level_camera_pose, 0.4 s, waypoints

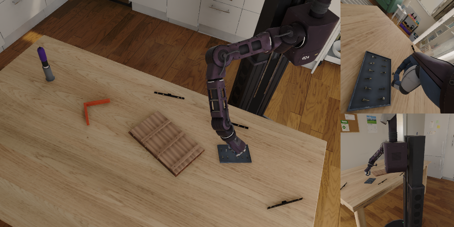R 354 1145 694, 0 100 1, 91 0 -42, 0, tips 15 34 90, 16 44 92, 5 38 53, -8 36 47, -18 35 43. Base. Camera 1208, 4 79 62, 100 -6 0
R589786423500600501591500458000t500500500i500500500m500500500r500500500l500500500 B500500500

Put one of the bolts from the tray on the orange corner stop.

R589784423501600501591500458000t501504498i501495497m500500501l500499501
